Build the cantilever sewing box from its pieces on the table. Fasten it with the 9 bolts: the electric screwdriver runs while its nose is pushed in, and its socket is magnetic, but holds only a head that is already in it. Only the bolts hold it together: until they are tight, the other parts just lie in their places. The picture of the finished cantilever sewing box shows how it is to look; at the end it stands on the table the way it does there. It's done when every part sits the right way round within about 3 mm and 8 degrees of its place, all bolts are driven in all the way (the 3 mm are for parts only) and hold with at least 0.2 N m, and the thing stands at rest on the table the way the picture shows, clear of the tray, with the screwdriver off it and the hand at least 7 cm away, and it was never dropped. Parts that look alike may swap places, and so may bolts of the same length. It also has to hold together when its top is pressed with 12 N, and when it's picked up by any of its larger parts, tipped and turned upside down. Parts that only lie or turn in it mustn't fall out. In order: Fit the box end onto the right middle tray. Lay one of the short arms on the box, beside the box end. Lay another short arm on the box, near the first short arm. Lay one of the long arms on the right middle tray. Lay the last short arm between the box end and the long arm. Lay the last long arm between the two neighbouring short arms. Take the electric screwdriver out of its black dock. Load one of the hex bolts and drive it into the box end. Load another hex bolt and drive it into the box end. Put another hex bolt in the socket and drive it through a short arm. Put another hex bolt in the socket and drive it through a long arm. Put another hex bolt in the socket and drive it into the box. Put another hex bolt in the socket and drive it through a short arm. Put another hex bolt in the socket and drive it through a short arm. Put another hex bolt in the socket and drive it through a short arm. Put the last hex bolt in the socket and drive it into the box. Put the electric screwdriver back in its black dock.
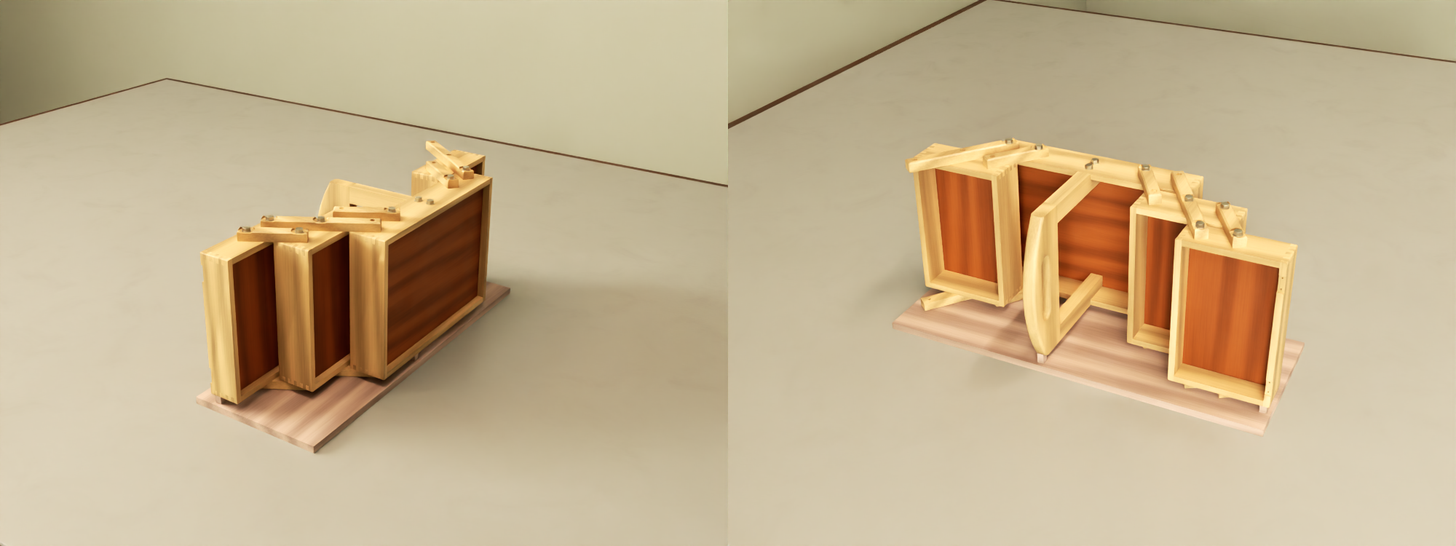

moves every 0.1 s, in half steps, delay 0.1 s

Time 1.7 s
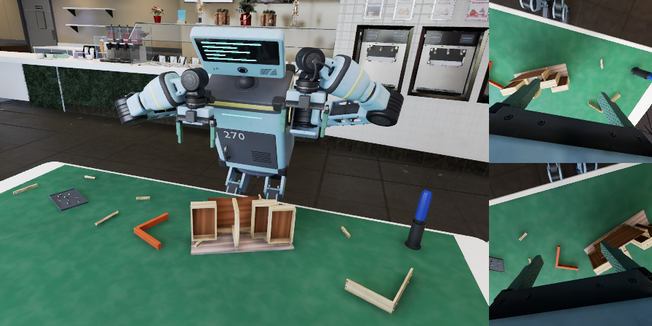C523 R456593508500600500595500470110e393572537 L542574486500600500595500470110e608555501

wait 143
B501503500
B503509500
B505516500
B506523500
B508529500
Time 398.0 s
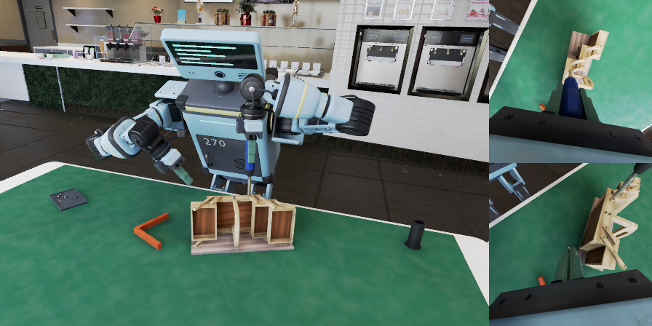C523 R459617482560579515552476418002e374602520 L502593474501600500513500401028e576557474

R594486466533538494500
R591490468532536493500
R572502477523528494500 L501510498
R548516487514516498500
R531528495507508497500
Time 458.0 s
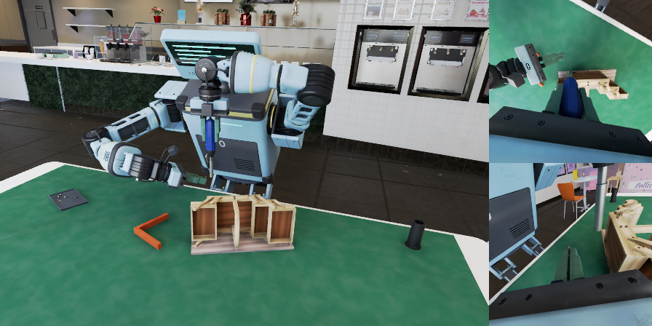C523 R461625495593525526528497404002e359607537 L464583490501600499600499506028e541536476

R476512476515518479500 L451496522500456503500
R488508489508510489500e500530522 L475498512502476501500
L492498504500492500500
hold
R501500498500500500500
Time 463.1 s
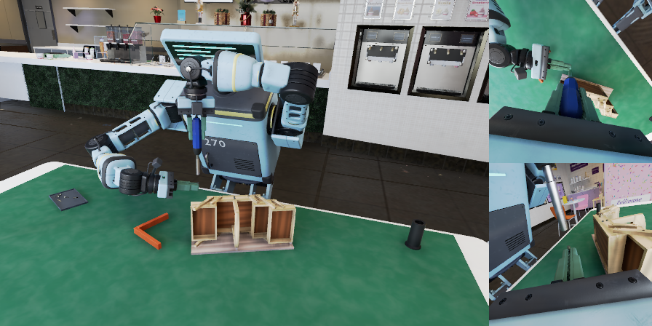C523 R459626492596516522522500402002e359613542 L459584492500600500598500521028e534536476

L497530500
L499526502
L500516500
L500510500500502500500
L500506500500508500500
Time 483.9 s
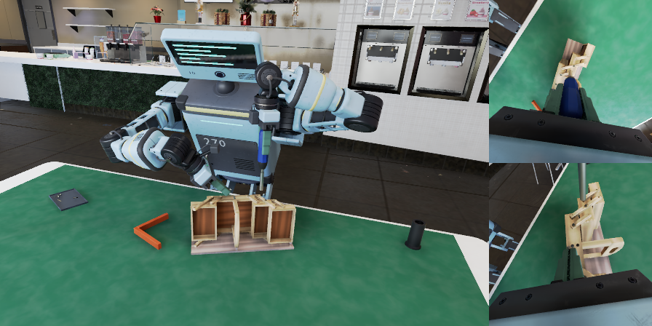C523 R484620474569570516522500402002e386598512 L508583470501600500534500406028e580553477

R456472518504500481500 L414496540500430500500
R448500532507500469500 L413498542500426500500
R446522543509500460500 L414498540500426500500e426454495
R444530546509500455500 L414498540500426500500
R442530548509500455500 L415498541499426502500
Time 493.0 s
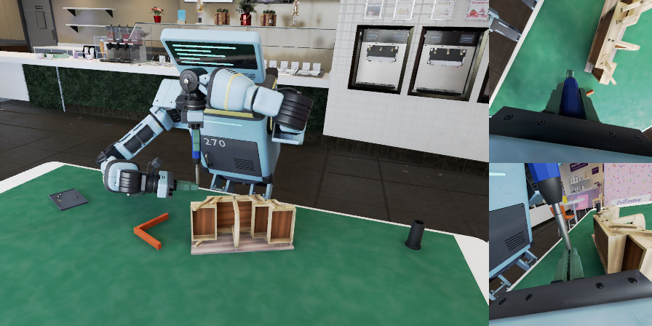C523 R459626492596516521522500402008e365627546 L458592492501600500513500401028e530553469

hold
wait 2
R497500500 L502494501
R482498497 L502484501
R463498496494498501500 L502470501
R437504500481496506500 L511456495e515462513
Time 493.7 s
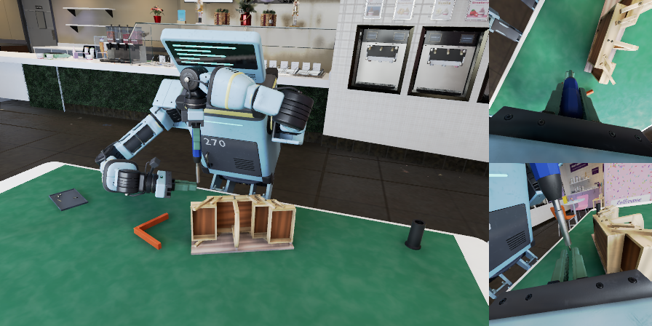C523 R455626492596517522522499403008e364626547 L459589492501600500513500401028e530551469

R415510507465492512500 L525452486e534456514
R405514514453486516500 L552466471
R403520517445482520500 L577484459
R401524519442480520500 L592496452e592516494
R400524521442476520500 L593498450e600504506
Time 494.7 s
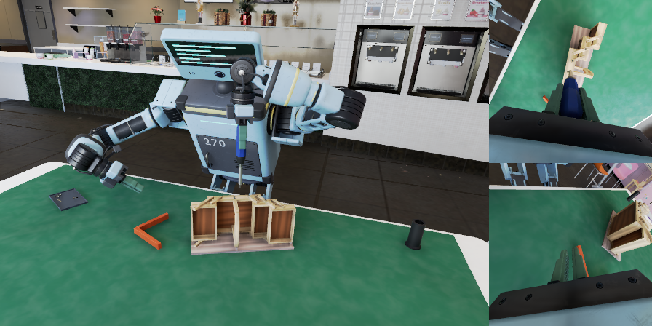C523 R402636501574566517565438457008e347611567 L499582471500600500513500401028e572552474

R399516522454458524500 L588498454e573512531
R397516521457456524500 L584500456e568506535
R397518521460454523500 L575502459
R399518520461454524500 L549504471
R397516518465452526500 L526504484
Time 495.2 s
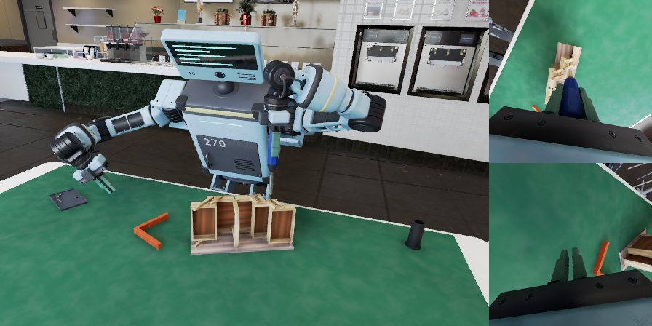C523 R375640506551585512584448512008e342604577 L520583460500600500513500401028e588556481

R399516520469450527500 L508504496
R400516518472448527500
R403514517476448524500
R403514517479448527500
R401514519481448528500e494470530
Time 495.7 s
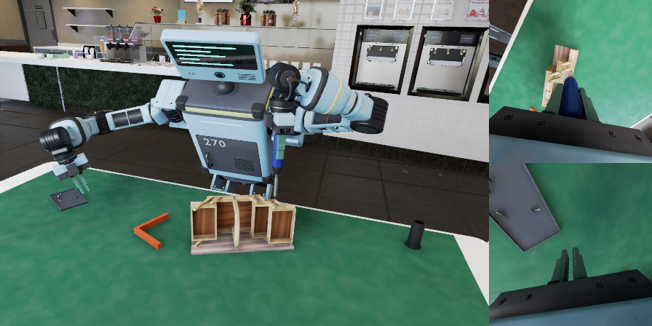C523 R345645512522597506573480566008e340598585 L521584459501600500513500401028e589557481

R401514519483448527500 L500498500
R408516516486450527500
R422522514490456525500
R449524511493470517500
R474522506497486508500
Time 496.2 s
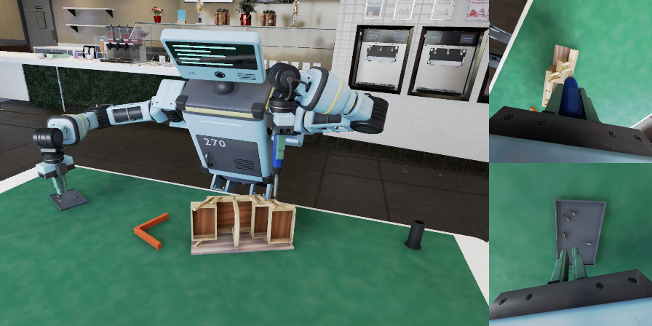C523 R326650515502600501546499589008e340593591 L521584459501600500513500401028e589557481

R492512501499494504500
hold
R500500500500500500500
hold
hold
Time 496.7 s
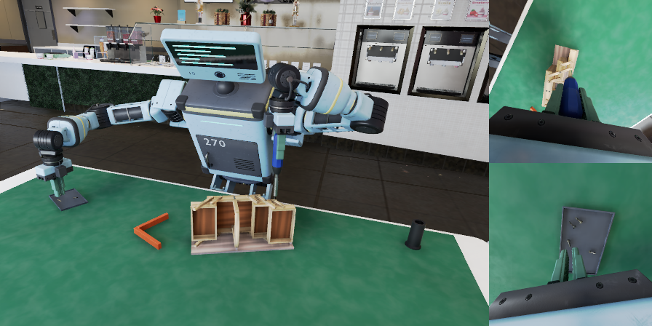C523 R324651515500600500544500590008e340593591 L521584459501600500513500401028e589557481

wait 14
R500502500
R500512500500502500500 L500504500
R500522500500504500500 L500512500
R498526499 L500518500
R498526499500502500500 L501518498
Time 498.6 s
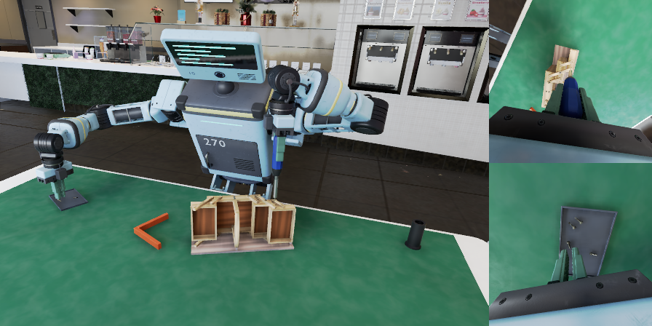C523 R324655515500600500546500589008e340595591 L521586459501600500513500401028e589558481

R499520502 L501514498
R502512501 L500508500
R500506500 L499504502
R500504500 L499502502
L500502500
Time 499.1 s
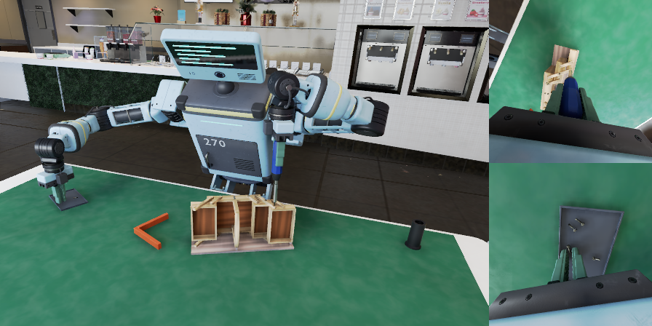C523 R324658515500600500546500589008e340596591 L521589459501600500513500401028e590559481

L500504500
hold
hold
hold
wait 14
R499504502500500500491
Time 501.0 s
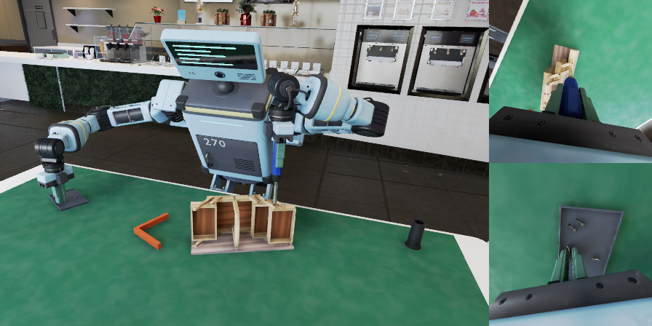C523 R324658515500600500546500589008e340595591 L521590459501600500513500401028e590560481

L500502500
L500506500
L500510500e503498502
L498510499
L500508500
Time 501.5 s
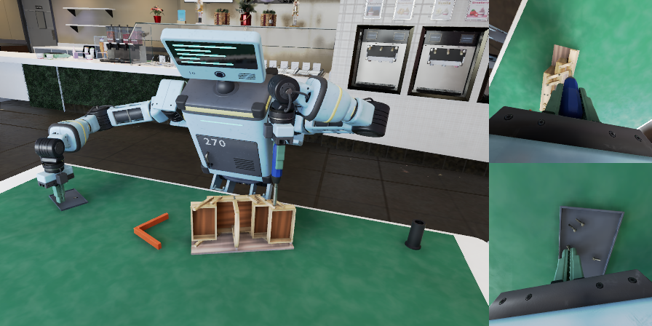C523 R324658515500600500546500589002e340595591 L521591459500600500513500401028e591560482

R500500500 L500512500
R500490500
R507476497501504498500 L500510500
R527462492501512496500 L500510500
R552458485502522494500
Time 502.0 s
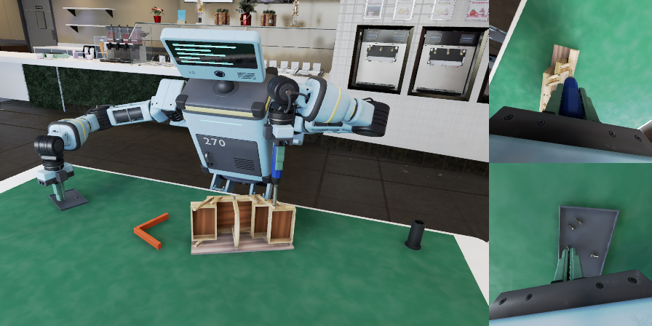C523 R328652515502600501552498586002e340594591 L521592459500600500513500401028e591560482

R576464478504534491500
R594472470506542487500
R603474467508544486500
R605472468508544486500
R602472469509544487500
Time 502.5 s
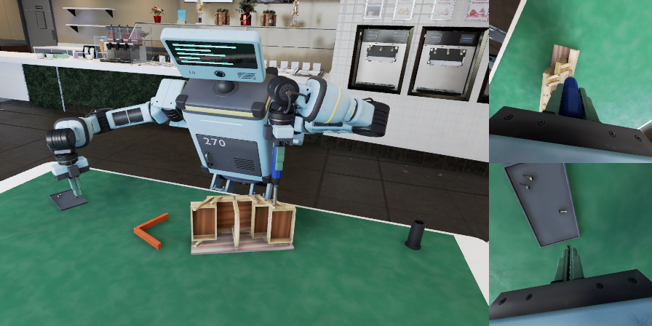C523 R351645508512599503577488563002e341599583 L521592459500600500513500401028e591560482

R601472470512546486500e507522449 L500510500
R601474470512546486500
R603474472512544486500
R603474472514544488500e514510444
R603474472516544487500e514500441
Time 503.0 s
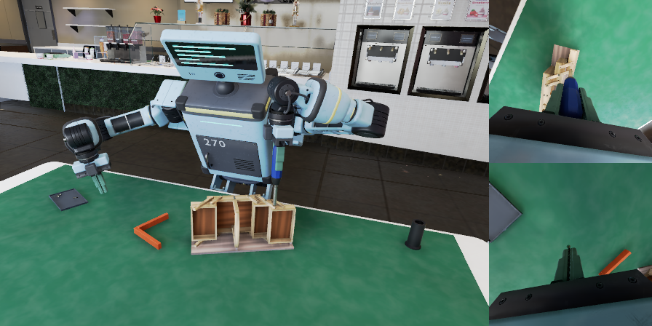C523 R379638500526596506593474524002e344604568 L521592459501600500513499401028e591561482

R598472471515542489500 L501510498
R597472470517542490500
R597472470518542488500e523500436
R595472469520540489500e523490438 L500510500
R595472469520540489500
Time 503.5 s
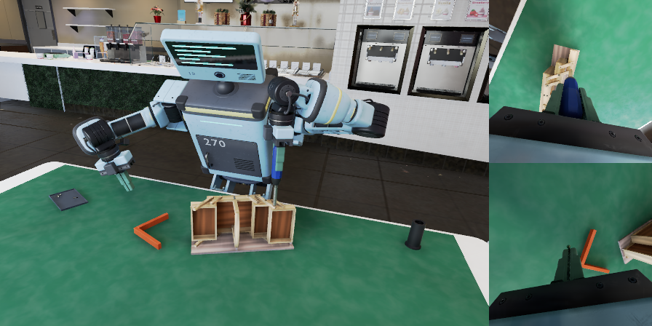C523 R408629491539592510591464478002e350605551 L521592459500600500513500401028e591561482

R597474470520540489500
R597474470521538490500
R597474470523538492500
R597474470523538492500e543496442
R597476470524538490500
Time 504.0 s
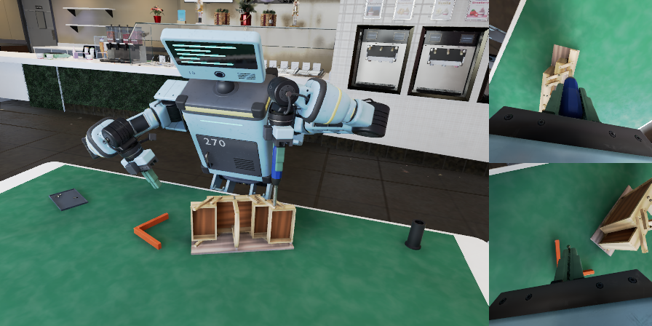C523 R434622483550586513573466441002e361605534 L521592459500600500513500401028e591561482

R598476468524538490500
R595480469526536491500 L501510498
R597482470527536492500
R598486471527536492500
R600488472527536492500 L500510500
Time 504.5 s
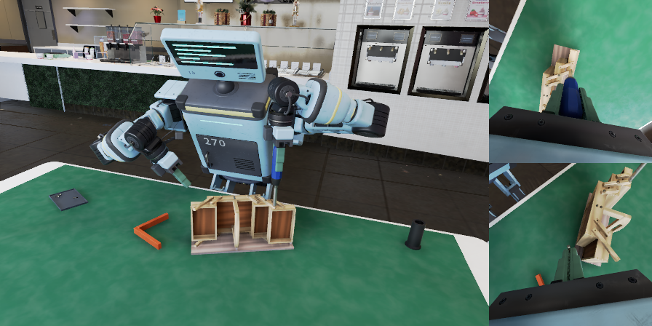C523 R461617476561578515546481413002e377605520 L521593459500600500513500401028e591561482

R598488471530534492500
R595488471530532492500
R586492475526528494500
R565506484518520495500
R541522494509512497500
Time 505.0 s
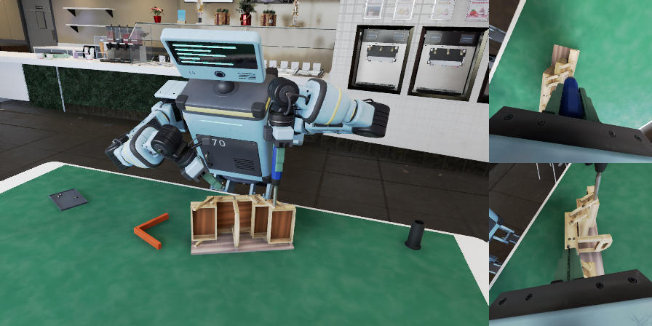C523 R482615470568572516524499403002e393605511 L521593459500600500513500401028e591561482

R524532500
R519532501
R512528501
R507522500 L501510498
R502514501
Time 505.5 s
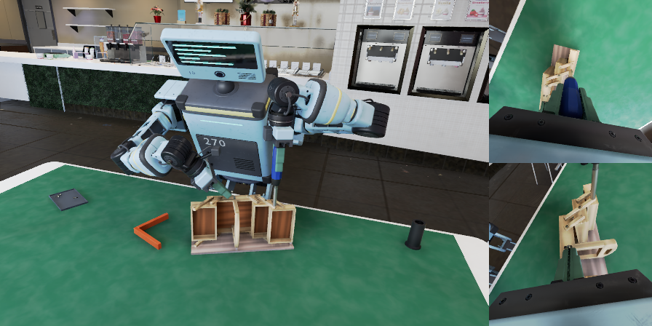C523 R487623470569571516522501402002e396610512 L521593459500600500513500401028e591561482

hold
R498504499
hold
hold
hold
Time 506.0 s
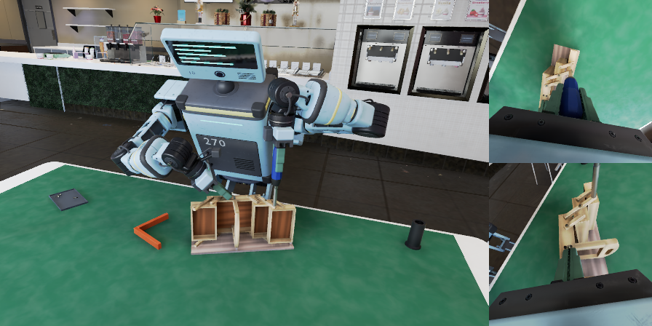C523 R487623471569571516522500402002e396610512 L521593459500600500514500401028e591561482

hold
hold
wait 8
Re488484496
Re477462494
Re474450492
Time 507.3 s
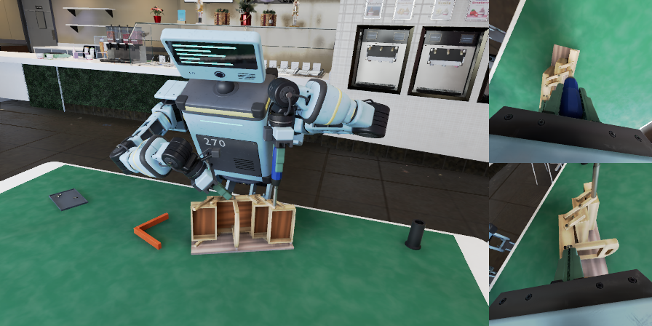C523 R487623471569570516522500402002e393607511 L521593459500600500513500401028e591561482

Re476446493
Re479444492
Re483442493
R498504499e486444495
Re492454497
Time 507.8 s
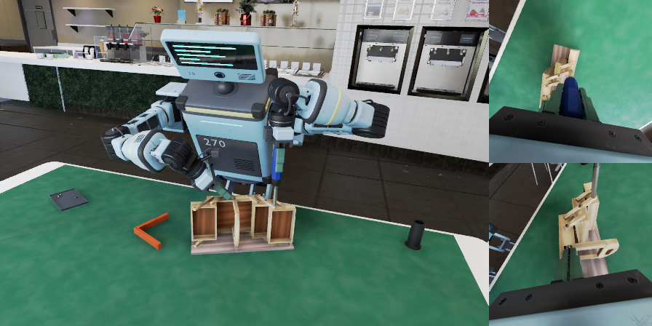C523 R487623471569570516522500402002e388592509 L521593459500600500513500401028e591561482

hold
hold
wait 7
L498506499
L498500499
L500492500
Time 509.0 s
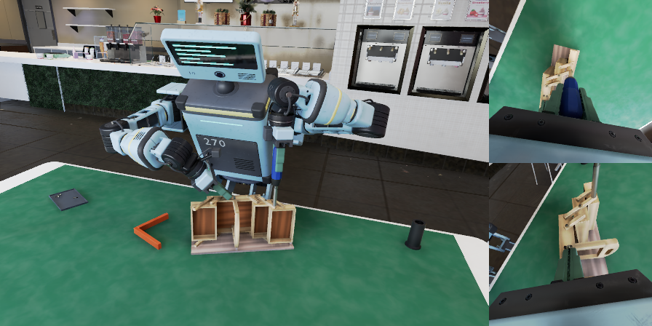C523 R487623471569571516522500402002e388589509 L521593459501600500513500401028e591561482

L500486500
L498478499
L497468500
R497500498 L491466503500494500500
R490486498 L471466514500478500500e477470494
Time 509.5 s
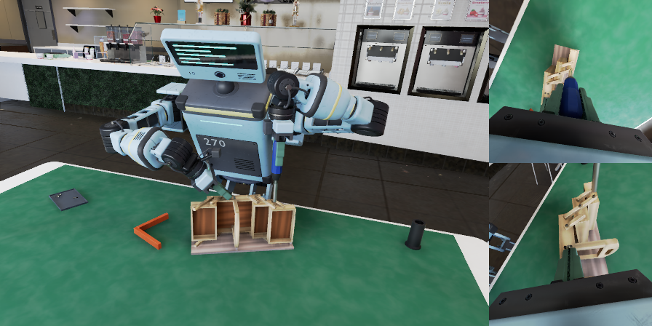C523 R487623471569571516522501402002e388589509 L520587459501600500515500401028e589558481

R480470498498500499500 L449472528500462500500
R468460507501500491500 L429482539500448500500
R459468520504500483500 L419492543500438500500
R450494536506500470500 L415498545500434500500e437458485
R446518550509500460500 L415498545500436500500
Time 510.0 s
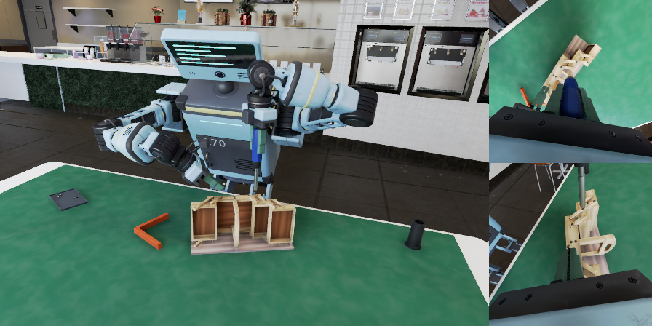C523 R478617474577562517522500402002e377592515 L502583469501600500559499420028e575548477

R442530559512500455500 L415498545500436500500
R442532559511498456500e439588587 L419498543502438501500
R443532558509498455500 L421498543500438503500e430458502
R447526551509500460500 L421498543499438502500
R461520539506500470500 L419498543500438500500e421474501
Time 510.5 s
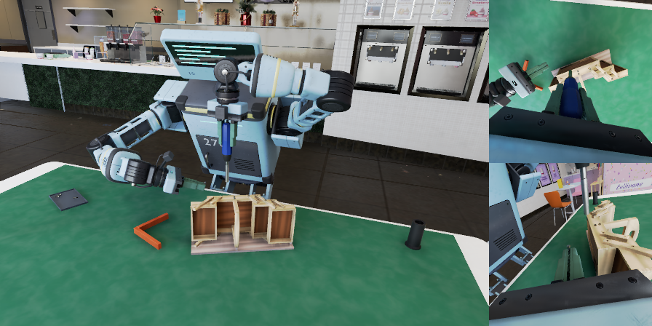C523 R461625490595522521521500402002e362615539 L477583482501600500596499472028e555537476

R477514523504498483500 L420498542500438500500e418486499
R490506510503498492500 L423498541499440502500e419496497
L432498538499446502500
L448500529502460501500
L467498519502474501500
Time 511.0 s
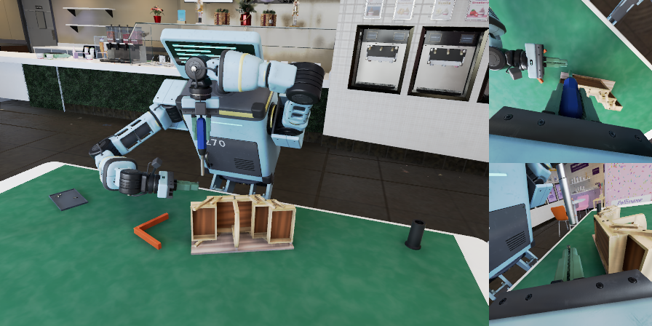C523 R459626493596516522522500403002e361619543 L460583491501600500599499516028e535534477

L485500507500488500500
hold
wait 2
L502498501
hold
hold
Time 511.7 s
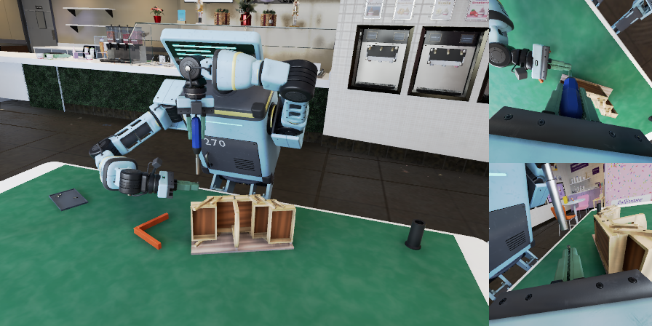C523 R459626493596516522522500402002e361619543 L458583492501600500598499521028e534534478

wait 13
L500506500
L499518502
L499526502
L499528502
L499522502
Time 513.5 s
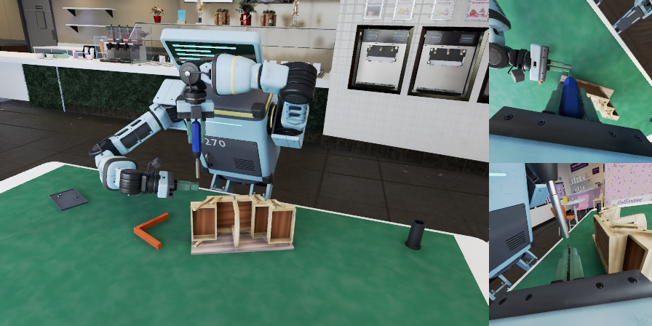C523 R459626493596516522522500402002e361619543 L458588492501600500598499521028e533536476

L500514500
L500508500499504502500
L500506500499512502500
L500504500500524500500
L499502502501536498500
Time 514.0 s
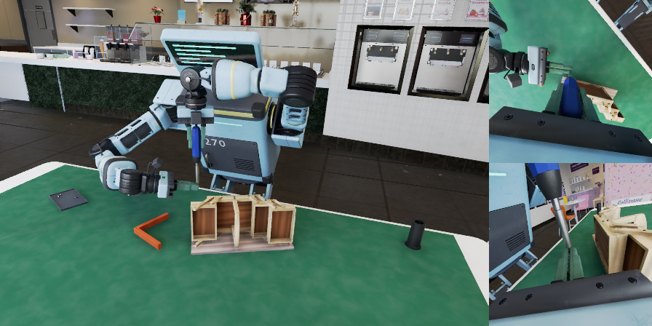C523 R459626493596516522522500402002e361619543 L458591492500600500599500512028e533538475

L500502503500550500500
L503502502500564500500
L504500501500572500500
L504502498501576498500e497520491
L501502498501580498500
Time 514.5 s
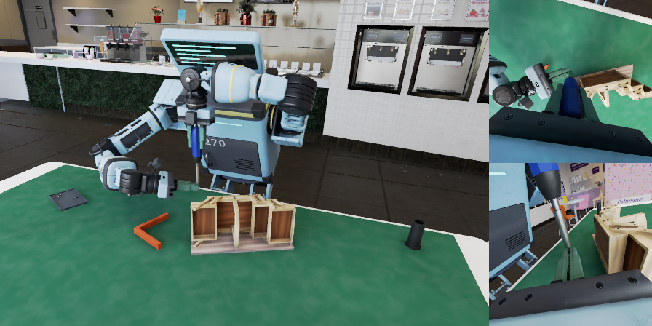C523 R459626493596516522522500402002e361619543 L459591493500600500589500454028e533543472

L498502499500582500500
L497502500500582500500
L499502502500584500500e493522493
L499502502500578500500
L500502500500568500500
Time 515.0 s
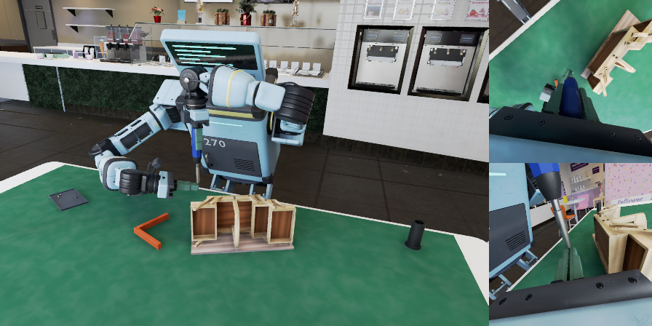C523 R459626493596516522522500403002e361619543 L458591493501600500532500405028e530550470

L500500500499544502500
hold
L500502500500504500500
L500500500
hold
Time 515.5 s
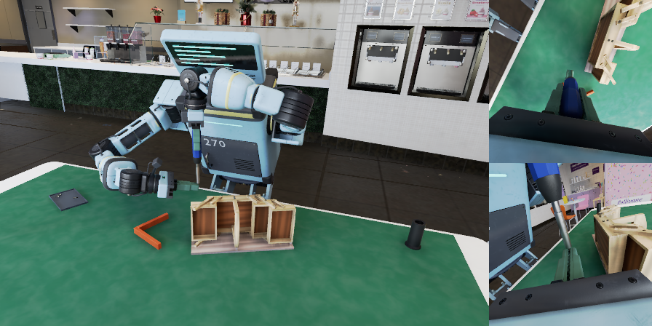C523 R459626493596516522522500402002e361619543 L459591493501600500512500401028e530552469

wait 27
R500500500500500500514
R500500500500500500507
hold
hold
hold
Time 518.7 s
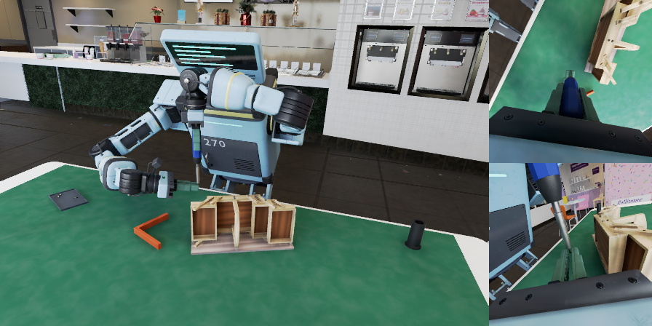C523 R459626492596516522522500402008e361619543 L459591493501600500512499401028e530552469

hold
R494500498 L500494500
R478498497497500500500 L500482500
R459496496489498502500 L503470500
R439500504472494505500 L512458496
R427508510455490508500 L528456488e531478505
